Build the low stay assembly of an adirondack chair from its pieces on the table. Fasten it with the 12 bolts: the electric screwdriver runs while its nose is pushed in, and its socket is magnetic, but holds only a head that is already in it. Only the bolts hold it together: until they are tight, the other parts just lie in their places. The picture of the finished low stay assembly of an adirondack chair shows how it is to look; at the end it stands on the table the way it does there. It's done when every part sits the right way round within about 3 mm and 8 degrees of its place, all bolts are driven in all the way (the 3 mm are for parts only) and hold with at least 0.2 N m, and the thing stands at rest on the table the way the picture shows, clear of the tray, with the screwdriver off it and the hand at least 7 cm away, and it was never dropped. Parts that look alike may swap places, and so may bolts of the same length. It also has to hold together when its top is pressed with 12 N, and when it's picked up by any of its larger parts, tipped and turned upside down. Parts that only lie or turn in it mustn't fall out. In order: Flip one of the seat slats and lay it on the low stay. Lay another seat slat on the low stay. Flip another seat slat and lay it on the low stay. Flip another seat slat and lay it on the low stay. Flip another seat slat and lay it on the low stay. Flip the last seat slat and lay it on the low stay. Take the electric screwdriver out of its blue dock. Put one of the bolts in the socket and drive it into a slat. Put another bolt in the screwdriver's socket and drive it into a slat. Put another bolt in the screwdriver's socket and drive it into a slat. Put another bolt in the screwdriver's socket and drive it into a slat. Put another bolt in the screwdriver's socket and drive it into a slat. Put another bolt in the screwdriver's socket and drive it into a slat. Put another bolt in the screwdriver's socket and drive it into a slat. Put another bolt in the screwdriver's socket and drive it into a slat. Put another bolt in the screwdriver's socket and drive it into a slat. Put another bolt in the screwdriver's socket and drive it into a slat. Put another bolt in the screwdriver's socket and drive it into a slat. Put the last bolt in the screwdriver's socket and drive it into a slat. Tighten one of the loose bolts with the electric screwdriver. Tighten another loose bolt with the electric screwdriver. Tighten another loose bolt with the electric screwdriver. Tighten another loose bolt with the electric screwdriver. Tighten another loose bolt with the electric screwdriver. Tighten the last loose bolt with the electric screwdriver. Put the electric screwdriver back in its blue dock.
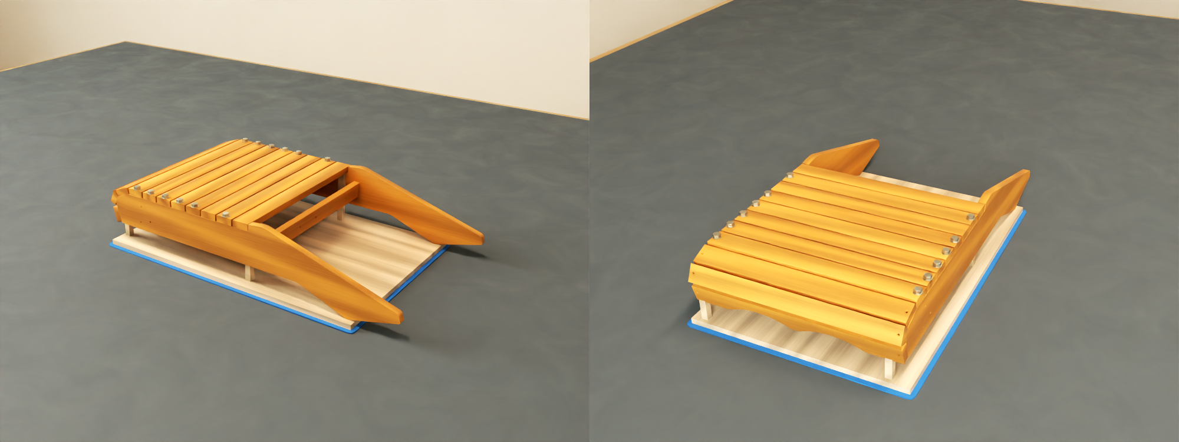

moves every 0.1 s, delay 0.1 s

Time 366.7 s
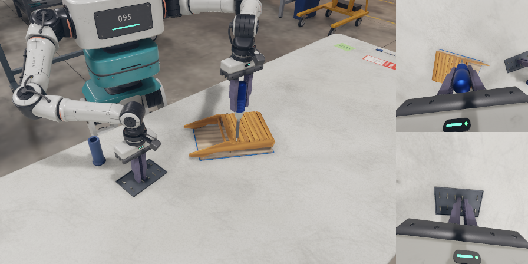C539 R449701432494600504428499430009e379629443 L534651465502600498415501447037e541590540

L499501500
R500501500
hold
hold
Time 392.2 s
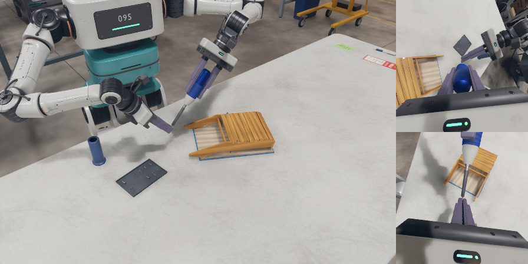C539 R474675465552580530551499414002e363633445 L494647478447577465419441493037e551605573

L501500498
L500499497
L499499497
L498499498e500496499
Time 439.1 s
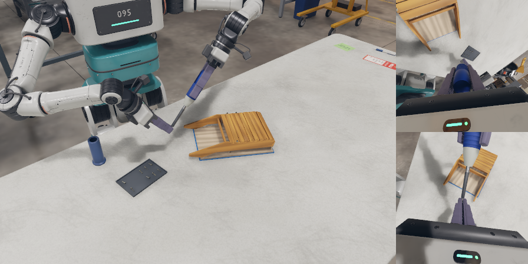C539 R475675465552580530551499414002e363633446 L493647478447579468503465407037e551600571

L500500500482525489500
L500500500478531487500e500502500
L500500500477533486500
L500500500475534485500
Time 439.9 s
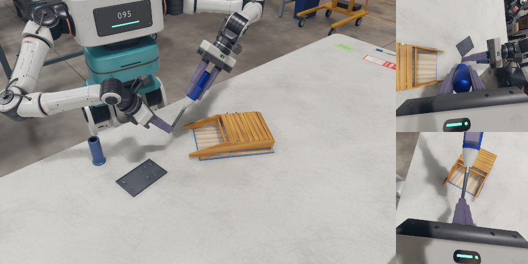C539 R475675465552580530551499414000e363633446 L494648477447578466422440484037e551604572

hold
L499499500498502500500
L499499499
R501501500
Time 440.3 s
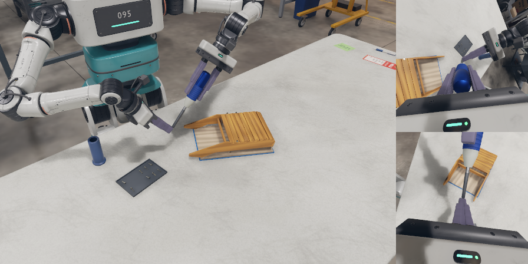C539 R475675465552580530551499414000e363633446 L494649477448578465418442494037e551604572

R500500500 L500499500500500500500
hold
hold
L500499501
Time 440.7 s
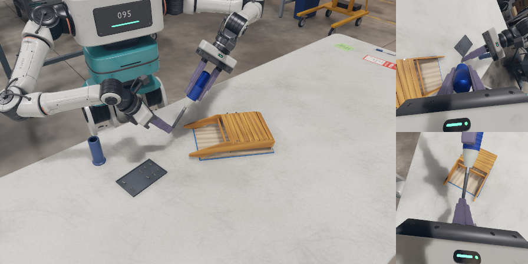C539 R475675465552580530551499414000e363633446 L494649477448578465418443494037e551604572

hold
R500500500500500500522
hold
L501498501
L501497501
hold
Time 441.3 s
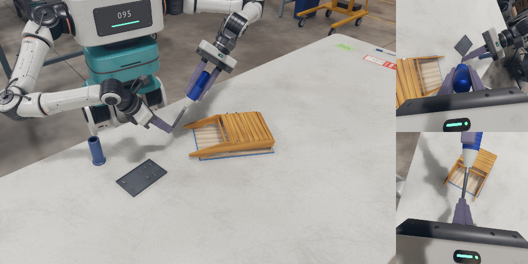C539 R475675465552580530551499414011e363633446 L494648477448578465418443493037e551604572

hold
hold
hold
hold
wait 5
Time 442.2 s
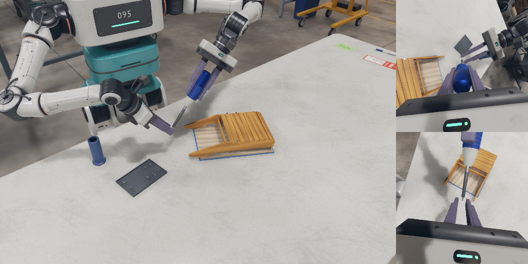C539 R475675465552580530551499414022e363633446 L494648477448578465418443493037e551604572

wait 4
R499499500
R492498496498498500500 L504494502
R485497490494494500503 L510489503501499499500
R483502487487486501500 L518489500504498497500
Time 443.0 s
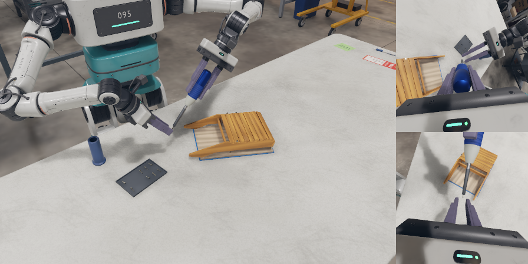C539 R471674463551581529555495417022e360632445 L496646478449578465418443493037e551603573

R486509486481478501496 L525493495507496494500
R487514485479473502500 L531497491509494492500
R487514485478471503491 L534500490511492490500
R487514485479470503500 L536501489511492489500
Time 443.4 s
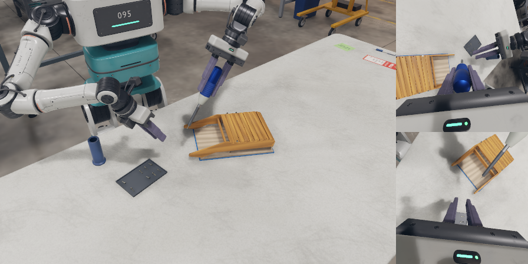C539 R466678456540590520582476448025e362628443 L509645475461588473413455478037e551599565

R487514485481470504489 L537501487510492489500
R487514484482470505500 L536501487510492489500
R488514483483469505500 L534501487510491488500
R489514484485468506500 L534500487509491488500
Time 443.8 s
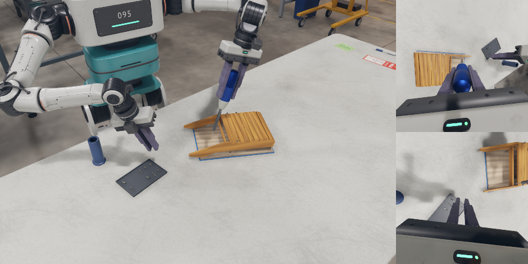C539 R461684450528595511596473491014e365625442 L523645471476596483411472464037e549595556

R489514484486468507497 L535499487509492488500
R488513484487468508507 L533499489508492489500
R488512485489468509500 L528499491506493489500
R489510487491472508500 L521501494504495492500
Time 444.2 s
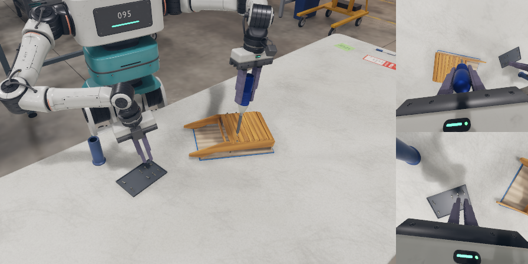C539 R456690444514599502589486543011e370622441 L538645466494600495414492450037e544590544

R490509490493477507500 L514503496502497495500
R492506492495484505500 L508505498501499497500
R495504495497490503503 L503506499
R497502498499494502500
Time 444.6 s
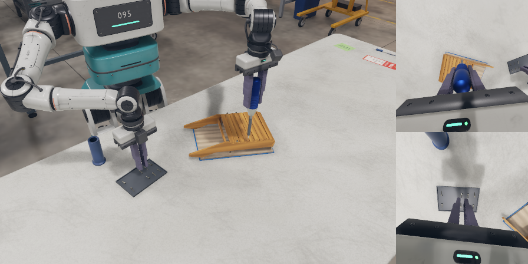C539 R452694440505600496572500570014e374620440 L544648465501600499415500447037e542590539

R499500499500498501496
hold
hold
R500500500500500500505
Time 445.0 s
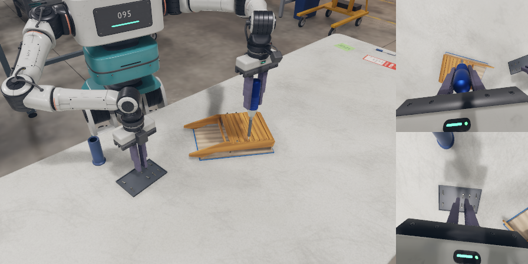C539 R452694439504600496570500571010e375620440 L544648465501600498415500447037e542590540

hold
hold
hold
hold
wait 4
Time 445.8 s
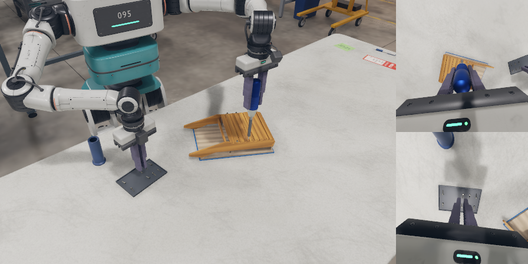C539 R452694439504600496570500571009e375620440 L544648465501600498415500447037e542590540

hold
hold
hold
hold
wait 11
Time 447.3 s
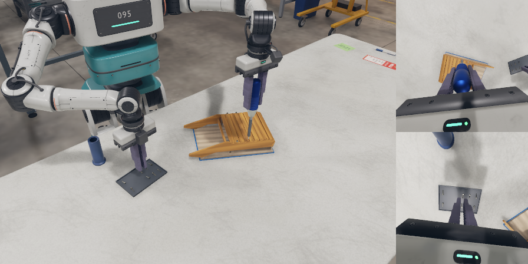C539 R452694439504600496570500571009e375620440 L544648465501600498415500447037e542590540

hold
hold
hold
hold
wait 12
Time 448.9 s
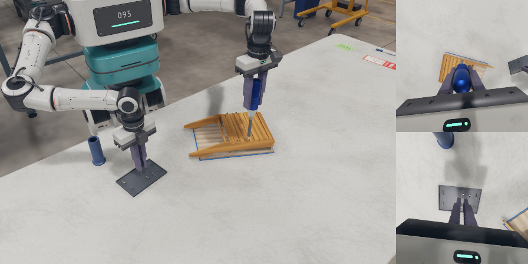C539 R452694439504600496570500571009e375620440 L544648465501600498415500447037e542590540

hold
R500502501 L499500501
R500509501500499500500 L499502503e502498503
R501513500500498500500 L498504504
R501512501 L497503505
R500509501 L498503504
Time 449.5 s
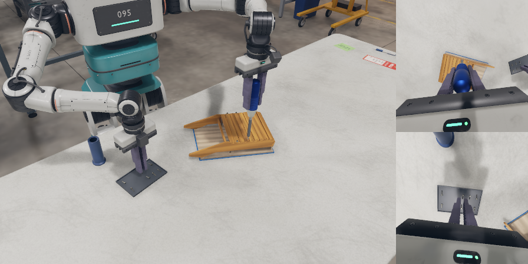C539 R452698439504600496569500573009e375621441 L543650466501600498415500447037e543590541

R500507500 L499500502
R500506500
R500504500500499500500
R500502500
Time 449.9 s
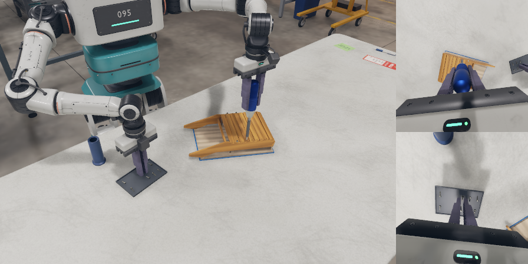C539 R452701440504600496569500573009e376622441 L543650467501600499415500447037e543590542

R500502500
hold
hold
hold
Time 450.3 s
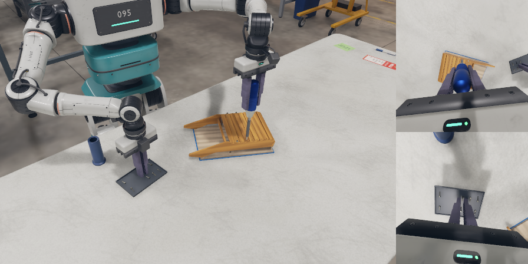C539 R452702439504600496568500573009e376623441 L543650467501600498415500447037e543590542

hold
hold
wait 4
R500500501500500500491
L501499501
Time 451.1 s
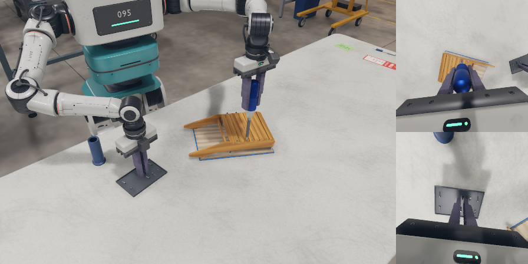C539 R452702439504600496568500573009e376623441 L543650467501600498415500447037e543590542

L501500501
L501501501
L500501501
L500501500
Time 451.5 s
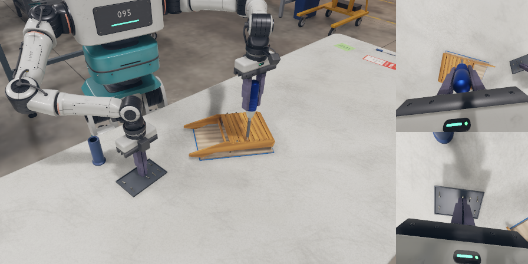C539 R452702440504600496568500573002e376623441 L543651467501600498415500447037e543591542

L500501500
hold
hold
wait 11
L499498500
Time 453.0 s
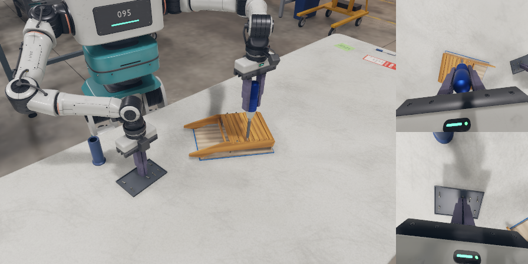C539 R452702440504600496568500573002e376623441 L543651467501600498415500447037e543591542

L498498500
L498498499
hold
hold
